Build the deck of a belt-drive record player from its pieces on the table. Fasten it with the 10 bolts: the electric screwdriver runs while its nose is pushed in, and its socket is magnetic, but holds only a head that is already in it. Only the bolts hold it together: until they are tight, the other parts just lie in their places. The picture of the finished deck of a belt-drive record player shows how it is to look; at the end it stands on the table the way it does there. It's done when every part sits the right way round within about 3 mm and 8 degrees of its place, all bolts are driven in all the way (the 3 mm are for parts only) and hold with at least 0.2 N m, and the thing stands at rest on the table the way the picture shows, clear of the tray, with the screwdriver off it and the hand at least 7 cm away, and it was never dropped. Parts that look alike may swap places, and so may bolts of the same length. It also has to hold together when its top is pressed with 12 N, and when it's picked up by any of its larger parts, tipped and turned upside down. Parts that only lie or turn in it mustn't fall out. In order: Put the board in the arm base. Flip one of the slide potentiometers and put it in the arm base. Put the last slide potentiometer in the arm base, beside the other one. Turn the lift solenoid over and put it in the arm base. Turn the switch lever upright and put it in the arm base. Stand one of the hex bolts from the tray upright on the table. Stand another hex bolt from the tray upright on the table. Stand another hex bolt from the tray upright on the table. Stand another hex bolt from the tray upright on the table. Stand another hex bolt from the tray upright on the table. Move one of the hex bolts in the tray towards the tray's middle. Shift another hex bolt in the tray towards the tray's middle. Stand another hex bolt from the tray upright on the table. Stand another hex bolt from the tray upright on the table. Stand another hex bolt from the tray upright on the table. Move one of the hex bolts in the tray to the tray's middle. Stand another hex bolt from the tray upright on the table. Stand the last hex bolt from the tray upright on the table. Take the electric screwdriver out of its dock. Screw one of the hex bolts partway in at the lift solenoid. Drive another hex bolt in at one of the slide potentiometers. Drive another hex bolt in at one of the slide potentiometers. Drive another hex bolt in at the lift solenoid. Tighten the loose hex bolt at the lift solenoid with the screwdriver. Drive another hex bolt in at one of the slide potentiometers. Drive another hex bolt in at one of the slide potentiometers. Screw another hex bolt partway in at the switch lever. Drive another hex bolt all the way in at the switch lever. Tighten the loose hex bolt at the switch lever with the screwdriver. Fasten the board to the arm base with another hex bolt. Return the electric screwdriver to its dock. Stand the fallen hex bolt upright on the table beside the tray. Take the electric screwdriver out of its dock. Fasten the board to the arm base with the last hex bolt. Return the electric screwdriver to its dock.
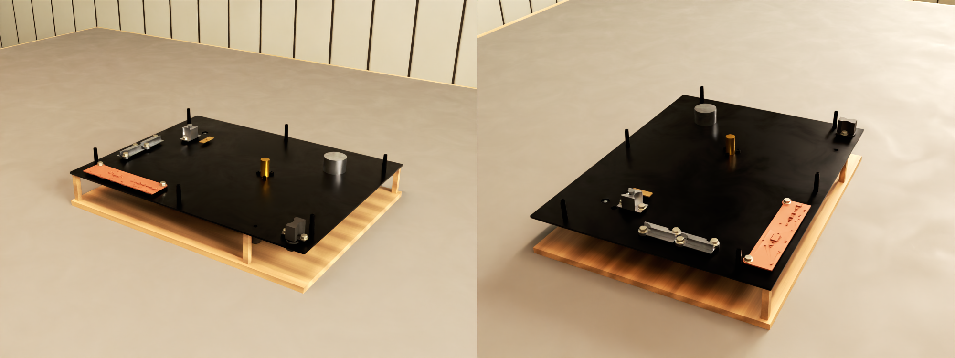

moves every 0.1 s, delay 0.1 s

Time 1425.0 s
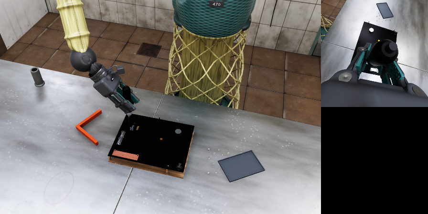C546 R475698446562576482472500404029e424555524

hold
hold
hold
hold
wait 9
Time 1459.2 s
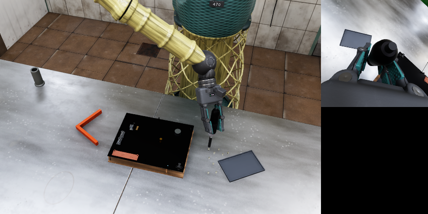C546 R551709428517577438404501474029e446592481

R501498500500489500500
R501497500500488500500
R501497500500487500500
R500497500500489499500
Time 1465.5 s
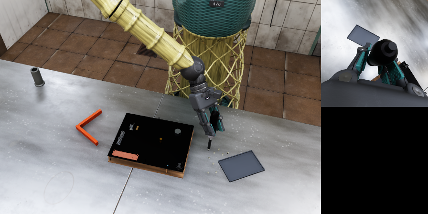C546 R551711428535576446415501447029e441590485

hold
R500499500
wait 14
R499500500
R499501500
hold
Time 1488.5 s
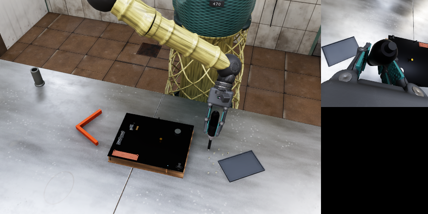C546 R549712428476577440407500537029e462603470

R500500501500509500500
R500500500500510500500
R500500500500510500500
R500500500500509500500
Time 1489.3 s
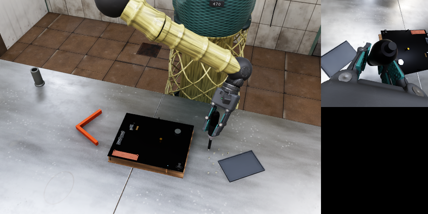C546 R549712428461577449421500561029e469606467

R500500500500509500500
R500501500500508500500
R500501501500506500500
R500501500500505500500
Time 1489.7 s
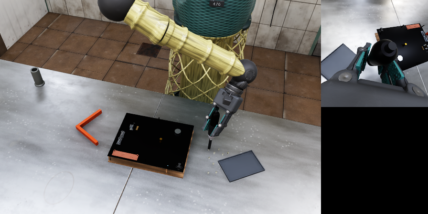C546 R549712428454576454430500571029e471608466

hold
hold
hold
hold
hold
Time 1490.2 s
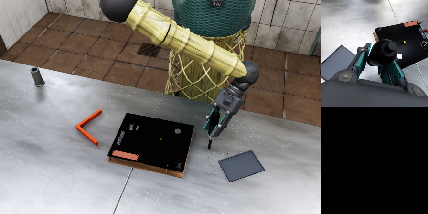C546 R549712428452576457433500574029e472609466

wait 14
R500501500500501500500
R500501500500503500500
R500500500500505500500
R500500501500507500500
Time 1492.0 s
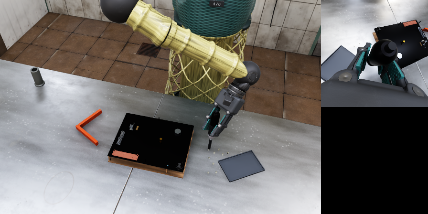C546 R549712428451576458435500576029e473609465

R500501501499508500500
R500500501499509500500
R500500500500509500500
R500500499500509500500
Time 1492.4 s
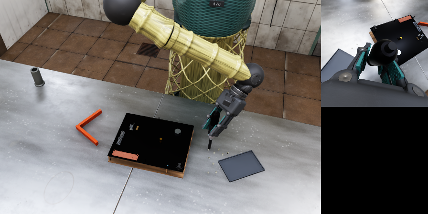C546 R549712428446576464445501584029e475611465

R500500500500510500500e502509499
R500500500500510500500
R499500500500509500500
R499500500499509500500e506497498
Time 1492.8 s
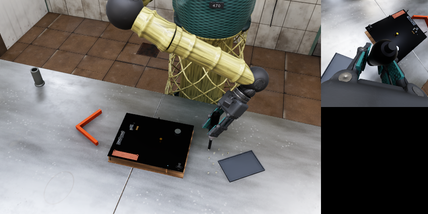C546 R549712428442576473458500591029e476614464

R500500501500509500500e510493498
R500500501500509500500e511491498
R501500501500509500500e510492498
R500498500500508500500e510491498
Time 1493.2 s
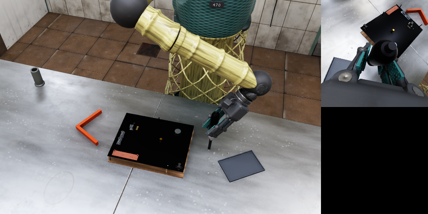C546 R549712429439576480470501595029e480612463

R500500500500507500500e509491499
R500499500500506500500e509490500
R501499500500504500500
hold
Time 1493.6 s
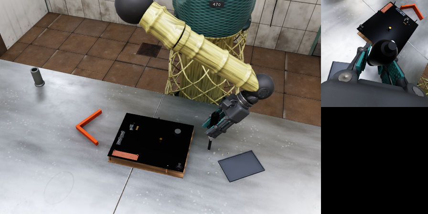C546 R548712429437576487480500598029e484608463

hold
hold
hold
hold
hold
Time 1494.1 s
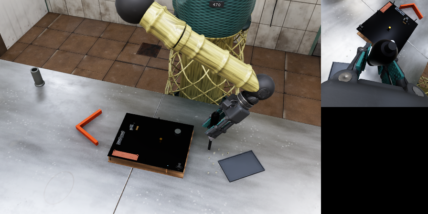C546 R549712429437576487481501598029e484608463

hold
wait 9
R501499501
hold
R500500501
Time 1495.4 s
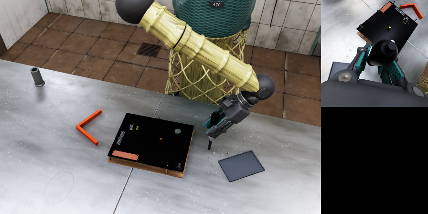C546 R549712429437576487481501598029e484608463

R500500501
hold
hold
hold
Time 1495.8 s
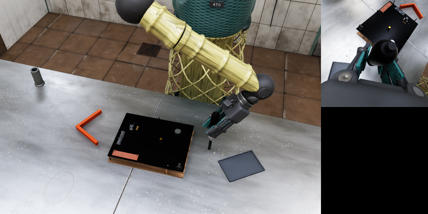C546 R549712429437576487481501598029e484608463

hold
hold
hold
hold
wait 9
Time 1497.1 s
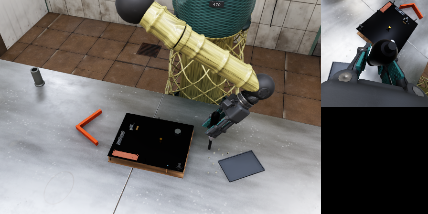C546 R549712429437576487481501598029e484608463

hold
hold
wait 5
R500499500
R500496501
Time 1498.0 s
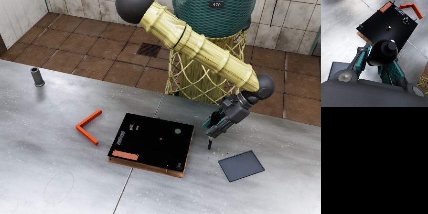C546 R549712429437576487481501598029e484608463

R500492501
R501488500
R500486500
R495483501500498500500
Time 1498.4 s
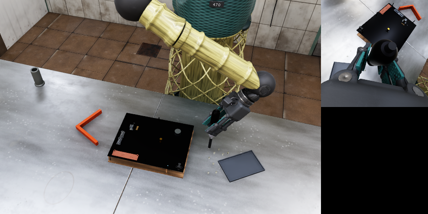C546 R549709429437576487480501598029e484606463

R487480502500496500500
R473477502500492500500
R461477503500488500500
R453479505500486500500
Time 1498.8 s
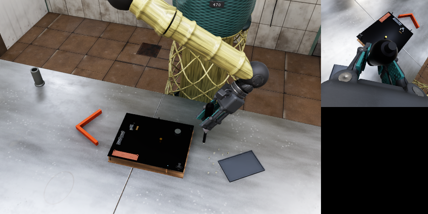C546 R540701429438576481471501596029e477599466

R449483506500485500500
R449486506500485500500e445481530
R450488505501484501500
R450490504501484501500
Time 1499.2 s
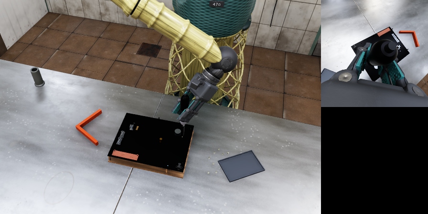C546 R519694432445577467451501587029e455589478

R450492504500484500500e445491541
R450493504500484500500
R448495504500484500500
R448497504500484500500e445501554
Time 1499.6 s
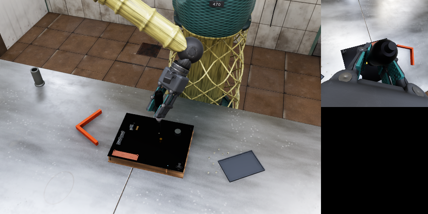C546 R497691433454577455431501572029e432584495

R448500505500484500500
R449503505500484500500
R453505504500486500500
R463508503500489500500e467515544
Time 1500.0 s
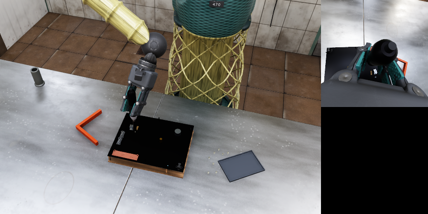C546 R475692435466577445416501554029e409586519

R474509502500492501500
R485510502500495501500
R493509501
R499505501
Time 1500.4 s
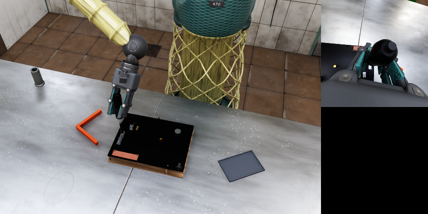C546 R464697436472577442410501544029e399591533

R501501501500500500500
R501499501
hold
hold
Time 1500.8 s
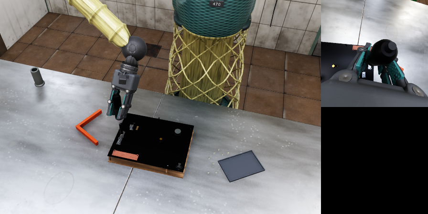C546 R464698436472577442410501544029e399592533

hold
hold
hold
hold
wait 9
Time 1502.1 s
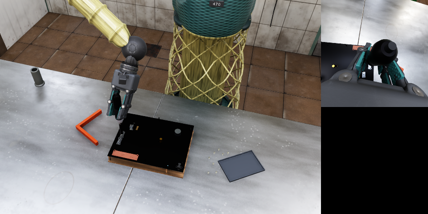C546 R464698436472577442410501544029e399592533

hold
hold
hold
hold
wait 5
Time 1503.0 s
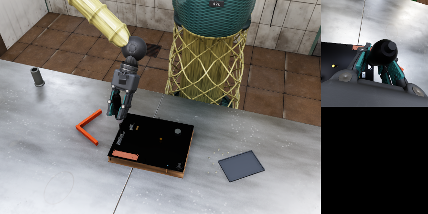C546 R464698436472577442410501544029e399592533

hold
hold
hold
hold
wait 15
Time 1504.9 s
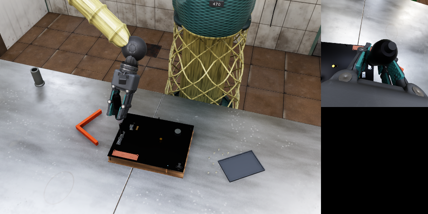C546 R464698436472577442410501544029e399592533

hold
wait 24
R501500500
R501502499
R501503499
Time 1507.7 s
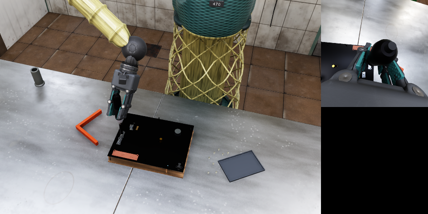C546 R464698436472577442410501544029e399592533

R500503500
R500503501
R501503501
R501502501
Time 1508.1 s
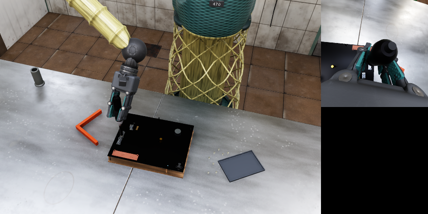C546 R464700436472577442410501544029e399593532

R501501500
R501500501
R501500501
R501500500
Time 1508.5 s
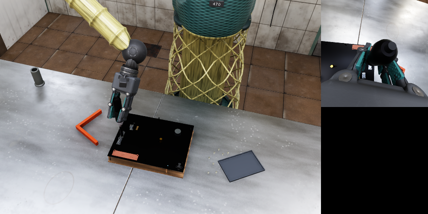C546 R464701436472577442410501544029e399593531

R501500500
R501500500
R500500501
R500500501
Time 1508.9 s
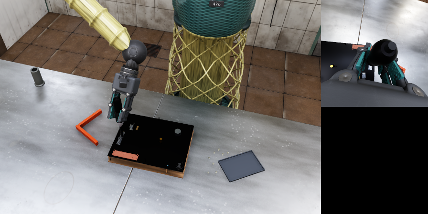C546 R464701436472577442410501544029e399593531

R501501501
R501501500
hold
R501500501500499500500
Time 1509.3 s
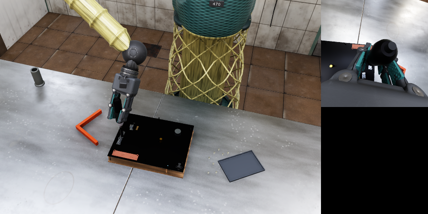C546 R464702436472577442410501544029e399594531

R501501501
hold
R501499500
hold
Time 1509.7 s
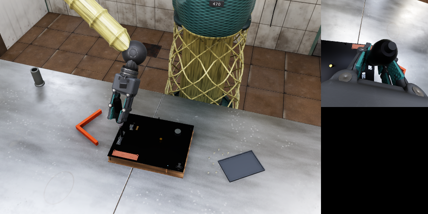C546 R464702436472576442410501544029e399594531

hold
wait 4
R501500500
hold
hold
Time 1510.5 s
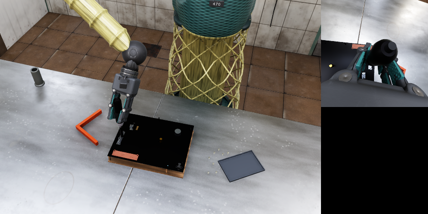C546 R464702436472577442410500544029e399594531

hold
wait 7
R501500499
R502500499
R502500500
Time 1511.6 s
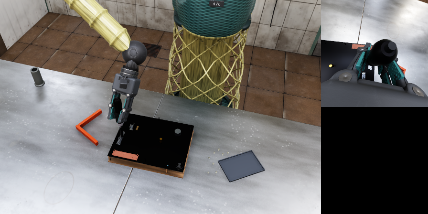C546 R464702436472577442410500544029e400593531

hold
R501501501
R500501501
R499501501
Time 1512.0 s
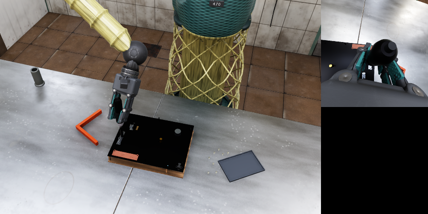C546 R465702436472576442410500544029e400593530

hold
R500501499
hold
R501501498
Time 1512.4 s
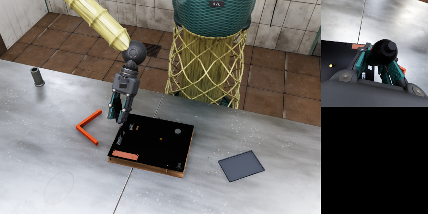C546 R464702436472576442410501544029e399594531

R501501499
hold
R501501500
R501501501
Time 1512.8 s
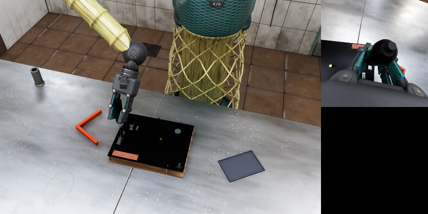C546 R464703436472577442410500544029e400593530

hold
R500501500
R500503500
R500504500
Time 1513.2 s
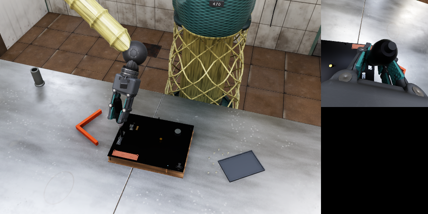C546 R464703436472576442410500544029e400593530

R500504500
hold
hold
hold
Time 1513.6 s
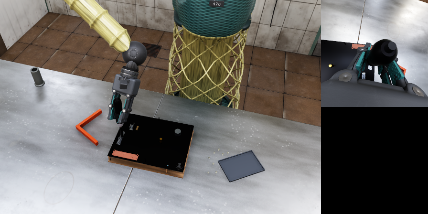C546 R464703436472576442410500544029e400594530

hold
hold
hold
R500502499
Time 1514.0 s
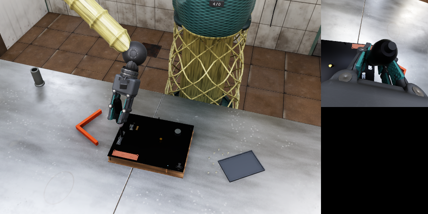C546 R464703436472576442410500543029e400594530

hold
hold
hold
hold
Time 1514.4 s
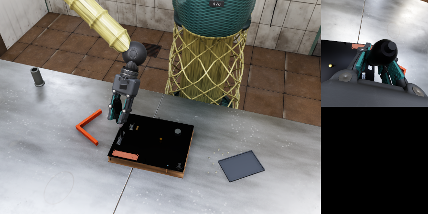C546 R464703436472577442410500543029e400594530

hold
hold
hold
hold
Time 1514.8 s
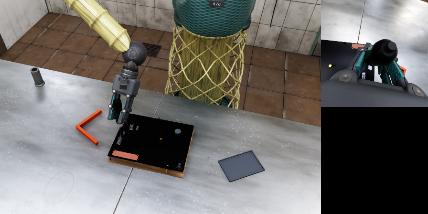C546 R464703436472577442410500543029e400594530

hold
hold
R500503500
hold
hold
